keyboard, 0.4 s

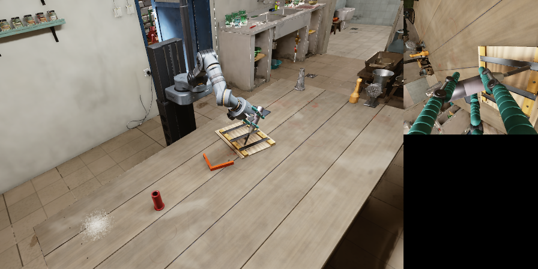R 225 722 1091, 59 72 37, -22 58 -78, 52. Base. Camera 1657, -6 58 81, 99 10 0

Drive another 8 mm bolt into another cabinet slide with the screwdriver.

> d44 r28 w16 i10 e1 l14 x39
